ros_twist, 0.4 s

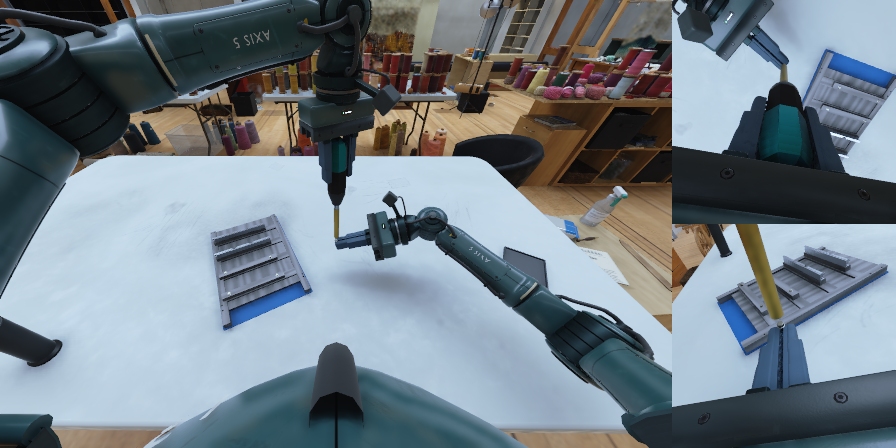R 482 -11 89, -1 96 -29, 100 1 0, 2. L 479 -2 280, 1 1 -100, -54 84 0, 34. Base. Head 0 42. Camera 113 0 482, 74 0 -67, 0 -100 0

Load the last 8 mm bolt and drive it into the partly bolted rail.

right_twist: {linear: {x: 0.000, y: 0.000, z: 0.000}, angular: {x: 0.00, y: 0.00, z: 0.00}}
right_gripper: {position: 0.000}
left_twist: {linear: {x: 0.001, y: 0.000, z: -0.026}, angular: {x: 0.00, y: 0.00, z: 0.00}}
left_gripper: {position: 0.000}
cmd_vel: {linear: {x: 0.000, y: 0.000}, angular: {z: 0.000}}
head: {pan: 0.00, tilt: 0.00}
